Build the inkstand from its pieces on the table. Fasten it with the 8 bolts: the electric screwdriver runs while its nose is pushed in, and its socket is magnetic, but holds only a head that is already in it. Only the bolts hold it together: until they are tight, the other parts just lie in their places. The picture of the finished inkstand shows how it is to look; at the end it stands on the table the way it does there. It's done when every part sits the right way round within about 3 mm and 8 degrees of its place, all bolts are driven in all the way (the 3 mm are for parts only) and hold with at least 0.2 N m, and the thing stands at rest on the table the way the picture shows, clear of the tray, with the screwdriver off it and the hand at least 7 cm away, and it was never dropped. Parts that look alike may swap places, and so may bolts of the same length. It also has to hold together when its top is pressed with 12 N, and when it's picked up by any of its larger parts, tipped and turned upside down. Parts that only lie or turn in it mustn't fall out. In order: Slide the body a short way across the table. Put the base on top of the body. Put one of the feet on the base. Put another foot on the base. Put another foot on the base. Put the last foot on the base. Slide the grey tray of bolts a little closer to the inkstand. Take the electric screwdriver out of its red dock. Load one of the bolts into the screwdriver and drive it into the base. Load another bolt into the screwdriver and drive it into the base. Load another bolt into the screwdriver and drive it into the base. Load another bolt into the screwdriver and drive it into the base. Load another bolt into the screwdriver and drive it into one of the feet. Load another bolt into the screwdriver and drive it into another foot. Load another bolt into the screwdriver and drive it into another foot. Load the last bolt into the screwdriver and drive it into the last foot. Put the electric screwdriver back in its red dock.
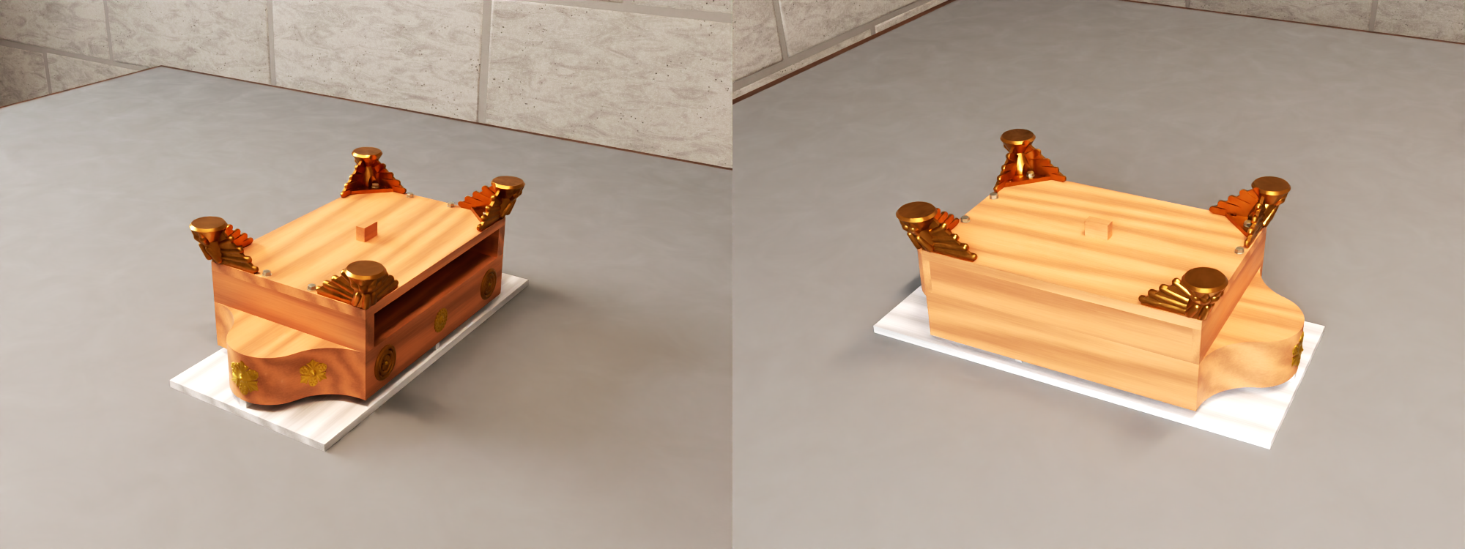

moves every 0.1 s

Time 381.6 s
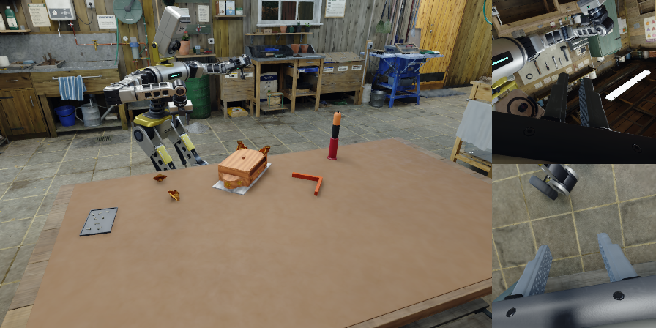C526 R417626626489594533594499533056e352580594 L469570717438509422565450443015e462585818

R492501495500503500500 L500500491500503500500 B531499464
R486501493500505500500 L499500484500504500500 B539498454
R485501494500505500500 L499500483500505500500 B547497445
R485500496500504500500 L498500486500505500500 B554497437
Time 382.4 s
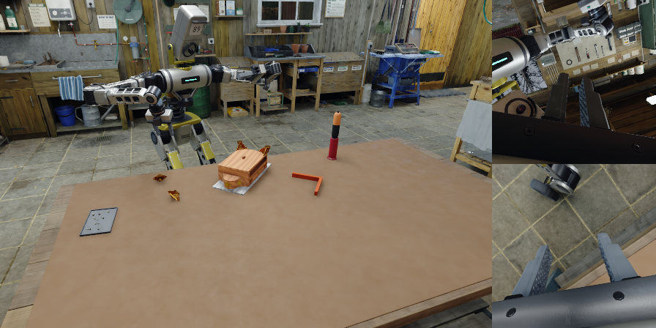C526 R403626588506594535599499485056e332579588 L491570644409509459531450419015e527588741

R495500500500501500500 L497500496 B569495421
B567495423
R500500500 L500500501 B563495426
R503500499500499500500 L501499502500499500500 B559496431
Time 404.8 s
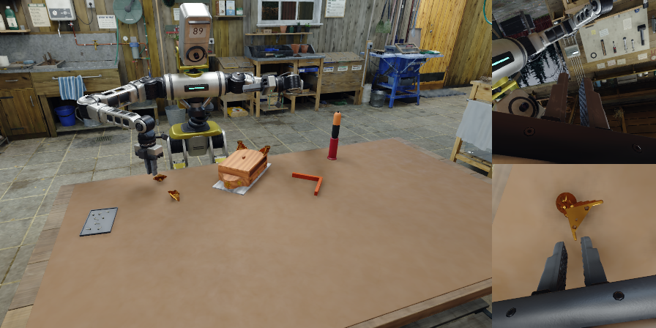C526 R401650534500600500590500456018e336586563 L497570578401509487507450414015e564584653

R501515499
R500513499
R499510500500500500496
R499507500
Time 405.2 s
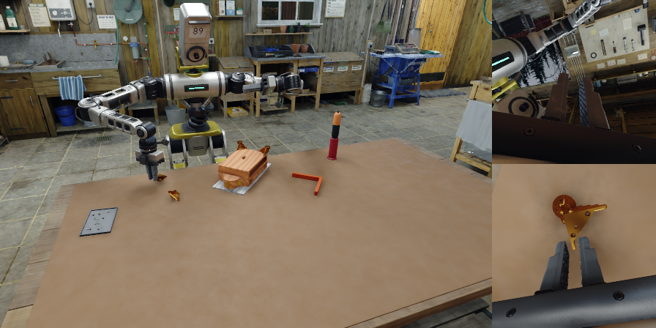C526 R401656534500600500590500457014e337588563 L497570577401509487507450414015e564584653

R500504500
R500502500
hold
hold
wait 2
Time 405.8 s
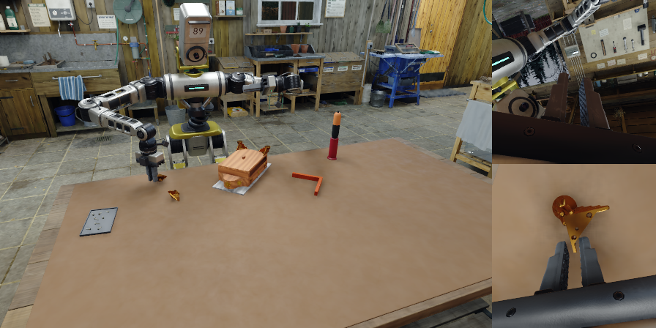C526 R401657533500600500590500457014e337588563 L497570578401509487507450414015e564584653

R500500500500500500485
hold
hold
hold
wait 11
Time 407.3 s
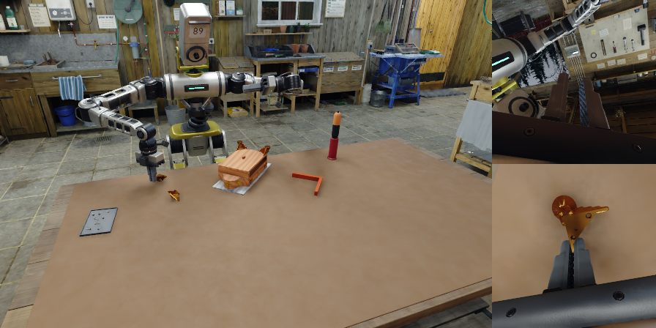C526 R401657533500600500590500457003e337588563 L497570577401509487507450414015e564584653

R500499500 L499501499501500500505
R500494500 L495505496503499500500
R501488500 L489511492505498500511
R502480500500500499500 L480519486509496500500
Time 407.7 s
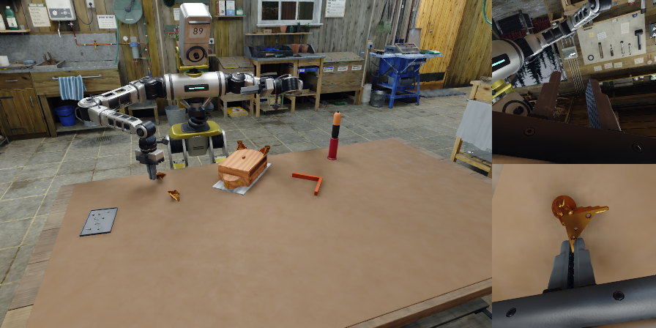C526 R401653534500600500590500457003e337587563 L494573575402510485509455411031e563584652

R504474500500499498500e497488500 L473526480512495500513
R510471501501496494500 L469530477515494500500e497510479
R517470502503494489500e497492502 L468531476516493500511
R527473504504491482500 L468532476515493501500
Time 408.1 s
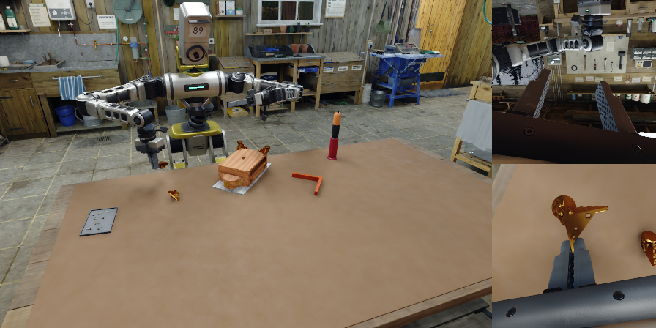C526 R407641534512599502592490463003e336582564 L480586565403514479517475405055e562589643

R535478505505488476500 L469533476515493501505
R540478504504486473500 L471530477515493501500
R542479504503486471500 L474526480513494501500
R542478505501487470500 L481520484510495500500
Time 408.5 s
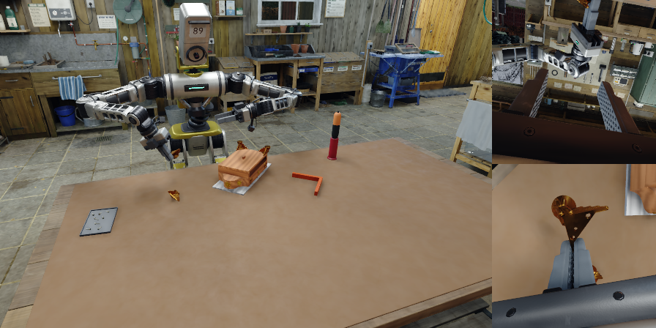C526 R424632536549586514587454480003e335585565 L468598556405516474526495403060e559594633

R541477505500488469500 L489514489506496500500
R541475505499489469500 L495506495503498500500
R540475504498490469500
R540476504496491469500
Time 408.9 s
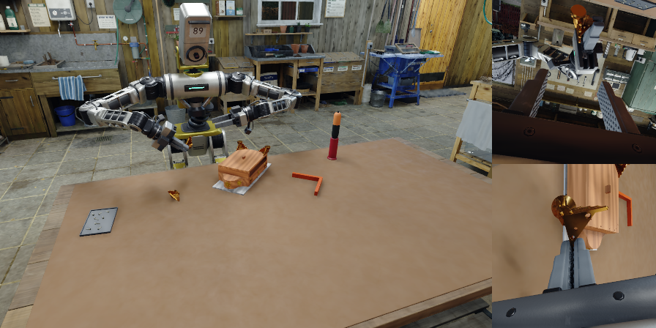C526 R442621538579557522559420494003e337592564 L466600554406518472528500404060e558594629

R538477503496492469500e513524497 L500500500
R535477504496494471500
R530479504496496475500
R522485503497497482500
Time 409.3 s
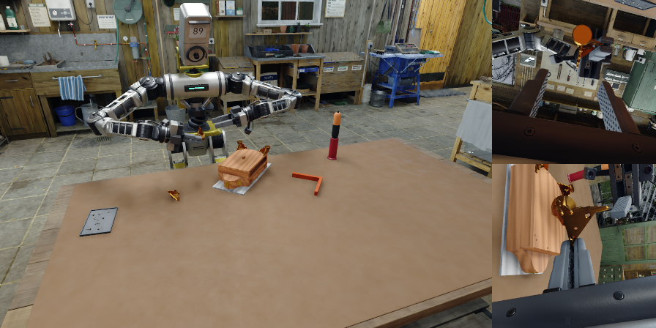C526 R456612540593524527524403503003e343603563 L466600554406518472528499404060e558594629

R514491502498498489500
R506496501499499495500
R502498501500500498500
hold
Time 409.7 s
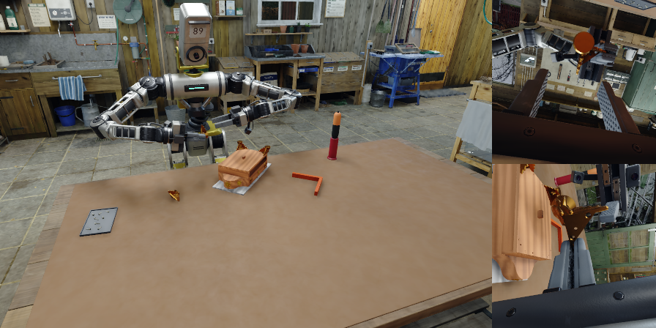C526 R459610540595517528516401505003e346607563 L466600554406518472528499404060e558594629

hold
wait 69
L500500500500500500495
L500500499
L499501498500500500484
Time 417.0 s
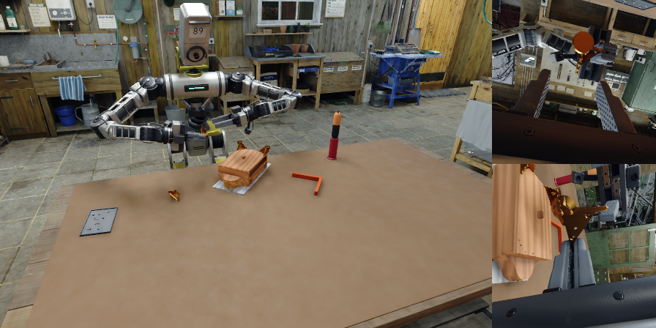C526 R459611540594517528517402505003e346607563 L466600554406518472528499404055e558594629

L497501497
L495501497501500500486
L494501496502501499500
L492502496502501499490
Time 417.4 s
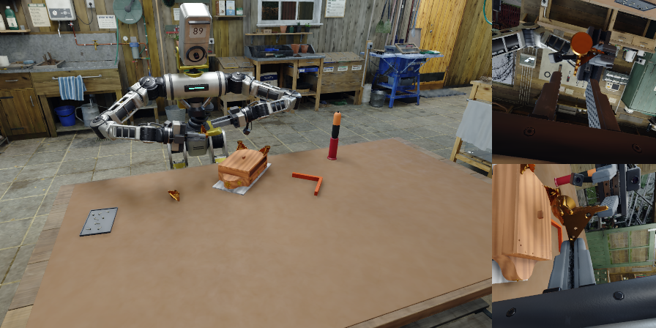C526 R459611540594517528517402505003e346607563 L464601552406519473528501404030e557594627

L491502496
L491502496501500500496
L490502496
L489503497
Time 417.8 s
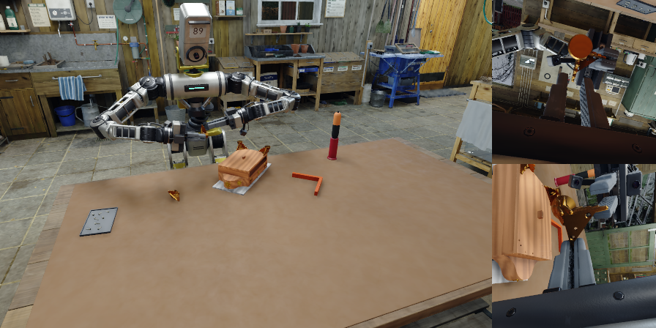C526 R459611540594517528517402505003e346607563 L461602551405519474527502404016e555595623

L490502497
L491501498
L493501498
L496500499500500500503
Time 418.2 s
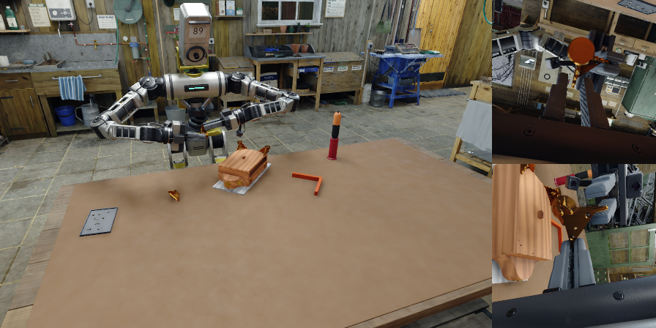C526 R459611540594517528517402505003e346607563 L456603550405519474527502404016e554595620

L498500500
L499500500500500500496
hold
hold
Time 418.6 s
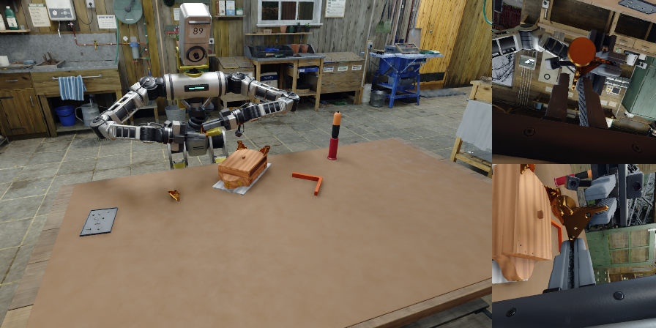C526 R459611540594517528517402505003e346607563 L456602549405519474527502404014e554595620

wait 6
L500500500500500500487
hold
hold
hold
hold
hold
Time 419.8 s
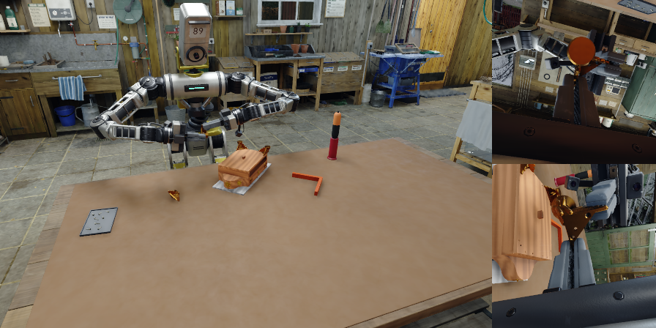C526 R459611540594517528517402505003e346607563 L456602549405519474527502404003e554595620

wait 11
R500500500500500500515
R500500500500500500505
R500500500500500500505
R499501500
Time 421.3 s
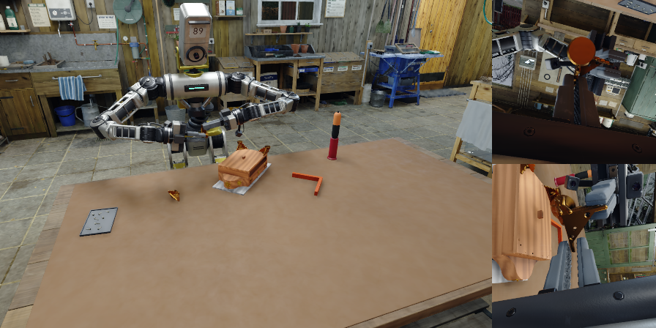C526 R459610540595517528517402505012e346607563 L456603549405519474527502404003e554595620

R499501500500500500503
R494499498
R488497496
R480496494 L502500500498501499500
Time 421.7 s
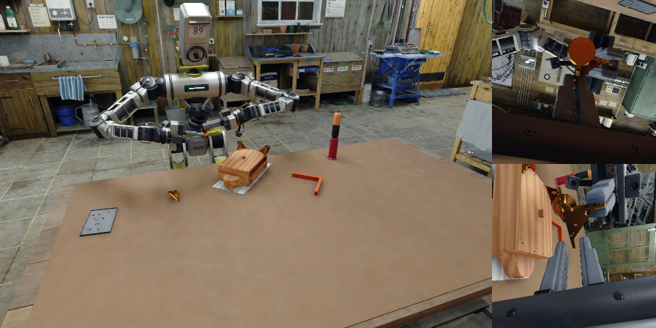C526 R456610539594517528517402505015e344606564 L456603549405519474527502404003e554595620

R475496492 L504501499496501496500
R476497492 L507504497491501492500
R482497495 L511507495486502488500
R490499498 L515508494482504484500
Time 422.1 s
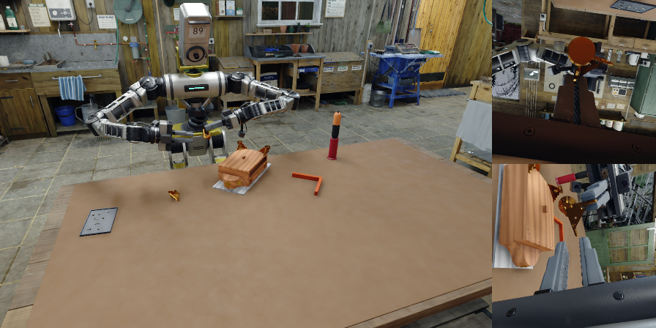C526 R446609536594517528517402505015e339605567 L459604548407526473524487404003e554593620

L518508493478505481500
L519510493477507479500
L520511492477508478500
L520510492478509478500
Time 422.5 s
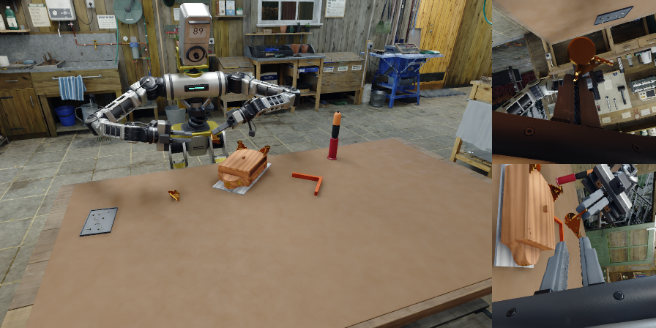C526 R445609536595517528517402505015e339605567 L467608545415544470505451413003e555589620

L519509493479510478500
L519509493480512478500e501488498
Re499497499 L520509492480513478500
L520508491481514478500
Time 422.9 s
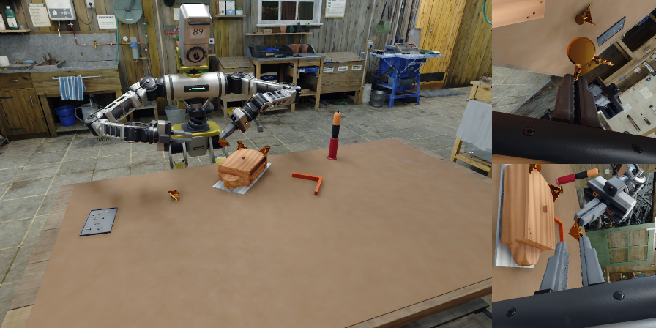C526 R446609536594517528517402505015e339604567 L475613542427560468472430434003e556584620

R500499500 L519508492483515478500
L519509491484516477500
L520509491484517477500
L520508491485518477500
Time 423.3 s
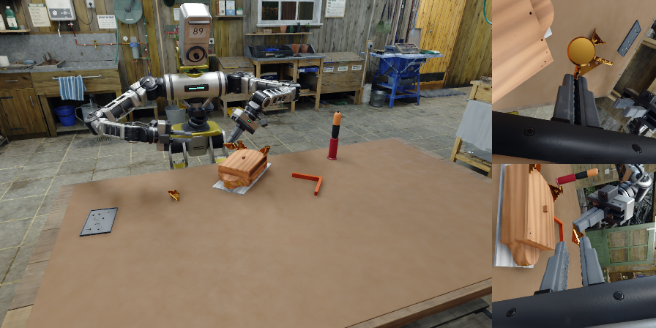C526 R446609536594517528517402505015e338604567 L484616538442574466435433463003e554581617

L520509492487519477500
L520508492489520478500
L520507492490520478500
L520506493491521478500
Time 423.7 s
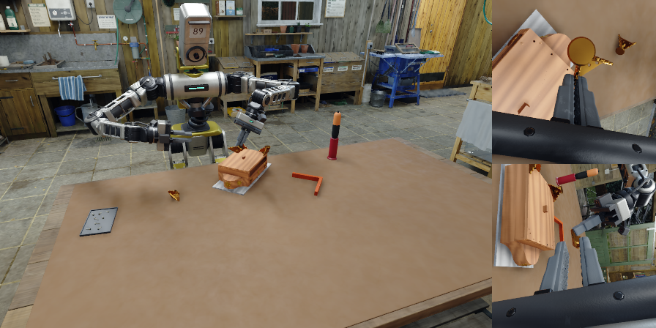C526 R446609536594517528517402505015e338604567 L493620534459585467410456496003e553579614

L521507493492522477500
L521508493493522478500
L520508494495521480500
L517512495497518483500
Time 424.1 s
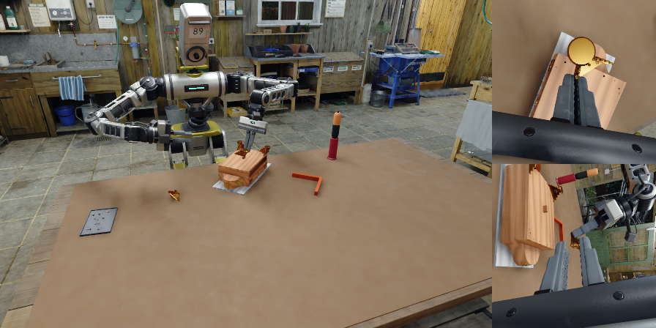C526 R446609536594517528517402505015e338604567 L501623532476592468405484526003e551577611

L513517496498513487500
L508521497498508493500
L503523499499503497500
L500519500
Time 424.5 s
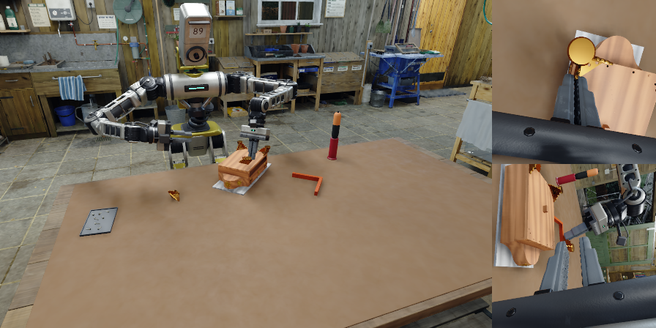C526 R446609536594517528517402505015e338604567 L506632530486594469409500542003e550579609

L499513501
L499507501
hold
hold
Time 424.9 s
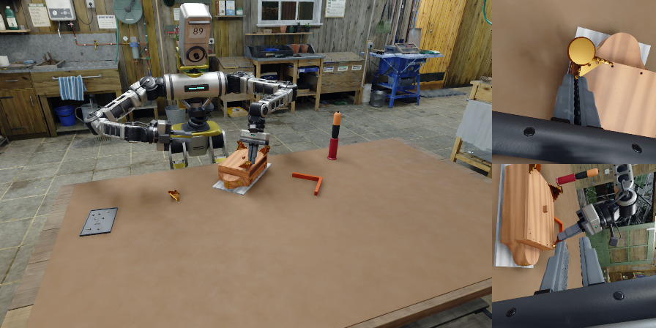C526 R446609536594517528517402505015e338604567 L505636530486594469409500542003e550581609

hold
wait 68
L501501500499501500500
L501502500
L500503500499500501500
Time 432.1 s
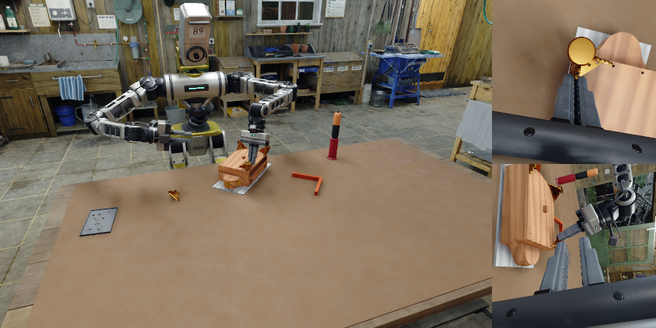C526 R446609536594517528517402505015e338604567 L505636530486594468410501543003e550581610

L500504499
L500504499499500500500
L500503500
L500502501
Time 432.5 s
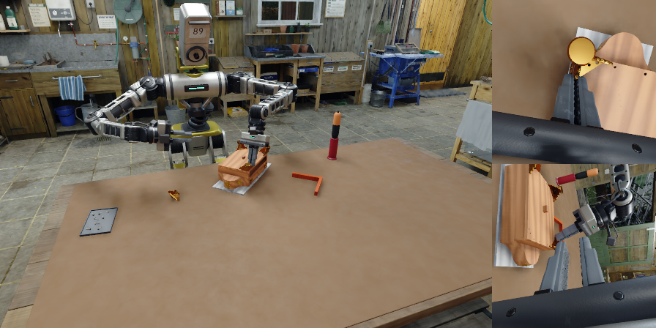C526 R446609536594517528517402505015e338604567 L505638530486593467410501543003e550582610

L502500501
L500500501
L499500501
L498501500
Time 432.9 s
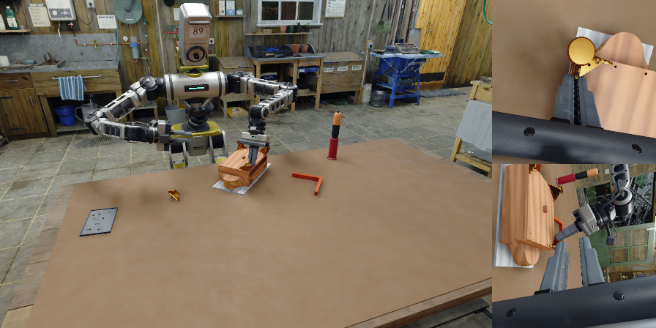C526 R446609536594517528517402505015e338604567 L505638530486593467409501542003e550582610

L498501499
L499501498
L500501498
L501501499
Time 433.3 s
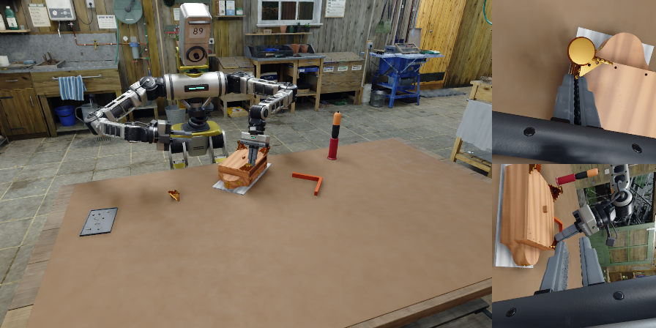C526 R446609536594517528517402505015e338604567 L505638530485594468410501543003e550582610

L501501500
L500502501
L499501501
L499502501
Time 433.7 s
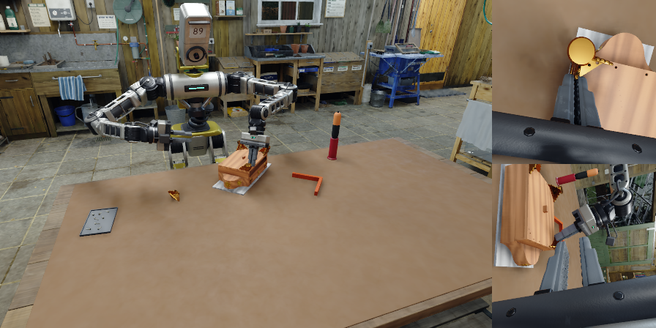C526 R446608536594517528517402505015e338604567 L505638530485593467409501543003e550582610

L499502500
L500502500
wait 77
L500501500
L500500500501500500515
L500500500501500500505
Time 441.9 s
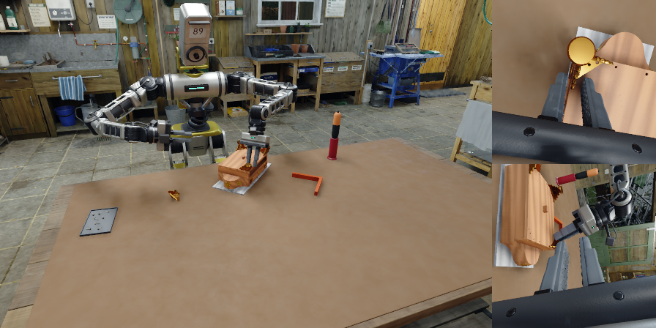C526 R446609536594517528517402505015e338604567 L505639530485594468410501543018e550582610

L500500500500500500500
hold
L500500500500500500506
L500499500
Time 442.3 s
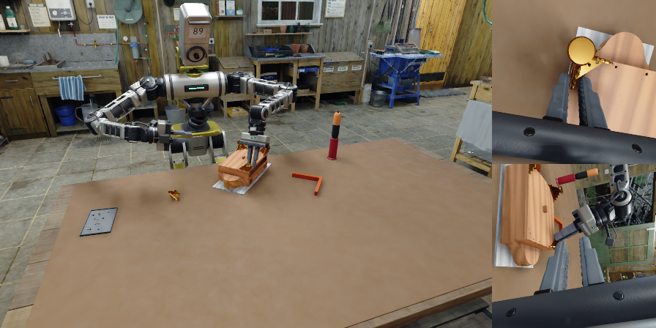C526 R446609536594517528517402505015e338604567 L505639530485593468410501543013e550582610

L501497501500500500505
L501492502
L502488504500500500513e503491504
L502483505
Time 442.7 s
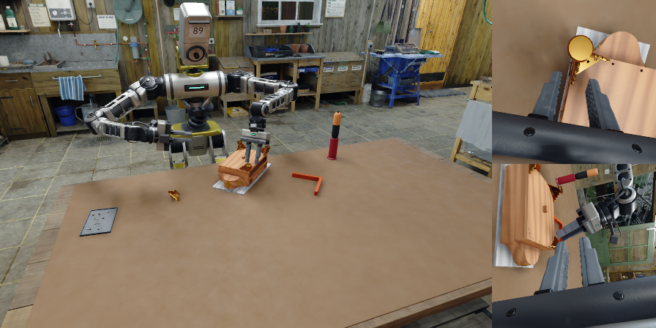C526 R446608536594517528517402505015e338603567 L506635531485593468410501543031e551580611

L502481504500500500518
L501481502
L501482501500500500507
L500487501
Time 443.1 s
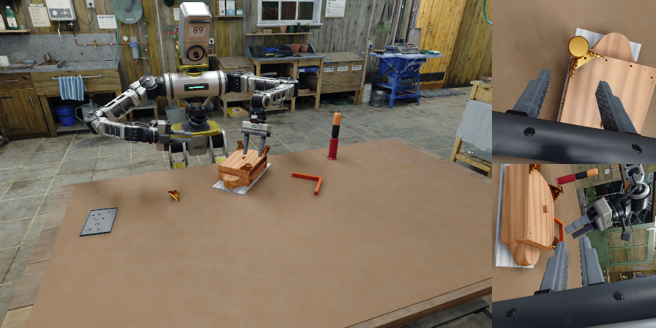C526 R446609536594517528517402505015e339603567 L506627532485593467410501543056e552577612

L500491501
hold
hold
hold
hold
L500500500
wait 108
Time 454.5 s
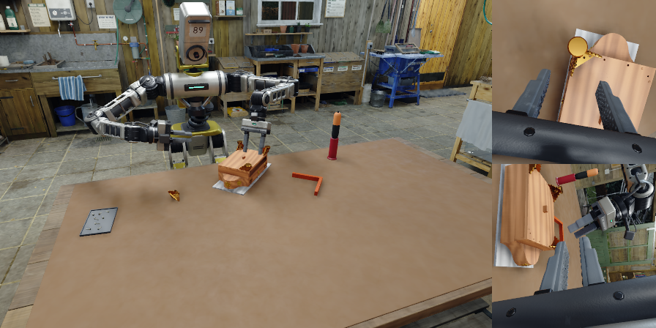C526 R446609536594517528517402505015e339603567 L506625533485593467410501543056e552576612

R498501500500500501500 L499500500500501500500
R493502500498500505500 L497499499499504499500
R486504500496500511500 L494497498498508498500
R476507501495500519500 L490495497496513497500
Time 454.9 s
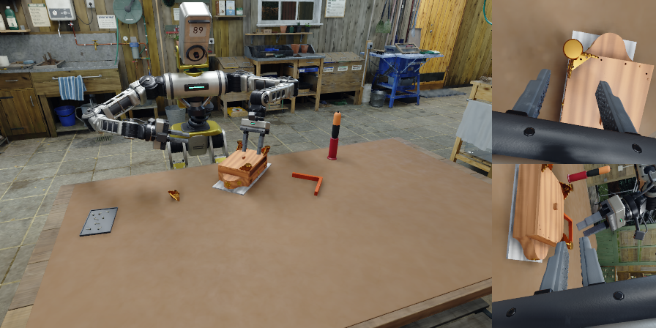C526 R441610536592529527528404509015e336600568 L505624532484593467414503550056e551576612

R468510501493500525500 L486494496495518495505
R462512501491500528500 L481493495493523494500
R459512502491500530500 L477492493492527493500
R457511501491500532500 L475493492491529492500
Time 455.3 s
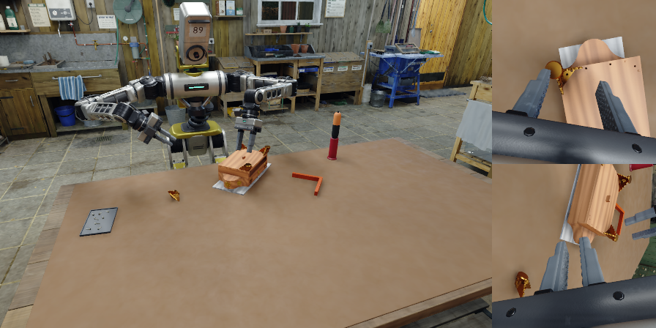C526 R425615537571567520565426519015e330589570 L496621530481591463438517576056e549575609

R458510500491500531500 L474495491491530491503
R460509499491499529500 L474499492490530491500
R464507499493499526500 L475501493490529491500
R475504499495500519500 L475502493490529491500e491499490
